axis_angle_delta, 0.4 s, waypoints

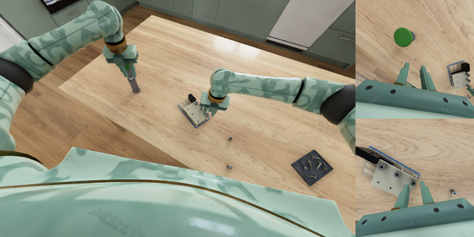R 452 -77 69, -2 0 -100, -2 -100 0, 28. L 510 301 191, 0 0 -100, 19 -98 0, 29. Base. Camera 126 12 601, 45 9 -89, 19 -98 0

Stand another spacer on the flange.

right position: -2.9 -1.6 2.1; rotation: -0.06 0.45 0.89 15.2
left position: 0.0 0.0 0.1; rotation: 0.81 -0.54 0.24 0.2
base: 0.0 0.0 0.0
